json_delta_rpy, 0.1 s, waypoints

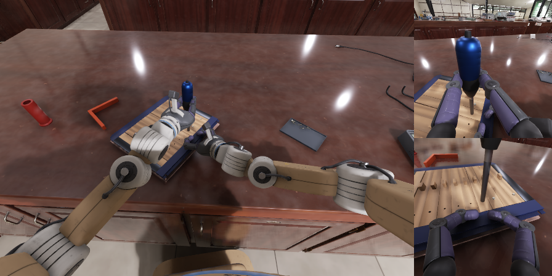R 546 -22 32, 80 44 -41, 47 -88 -1, 13, tips 0 -15 130, 0 15 131. L 573 -37 167, 85 -50 -19, -50 -87 7, 14, tips 0 -9 150, 0 -40 157. Base. Head -8 50. Camera 104 -9 544, 63 -9 -77, -14 -99 0

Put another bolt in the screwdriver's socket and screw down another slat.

{"right": {"position": {"x": -0.8, "y": -1.3, "z": 0.9}, "rotation": {"roll": -0.7, "pitch": 0.0, "yaw": 0.5}, "grip": 0.12, "thumb": {"thumb_x": 0.0, "thumb_y": -0.3, "thumb_z": 0.1}, "index": {"index_x": 0.0, "index_y": 0.1, "index_z": -0.1}}, "left": {"position": {"x": 0.2, "y": 10.2, "z": -9.2}, "rotation": {"roll": -0.2, "pitch": 0.5, "yaw": 2.0}, "grip": 0.00, "thumb": {"thumb_x": 2.0, "thumb_y": -48.7, "thumb_z": -40.9}, "index": {"index_x": -3.0, "index_y": 66.0, "index_z": -18.0}}, "base": {"forward": -0.1, "left": -0.4, "turn_left": 0.0}, "head": {"pan": 0.1, "tilt": 0.0}}
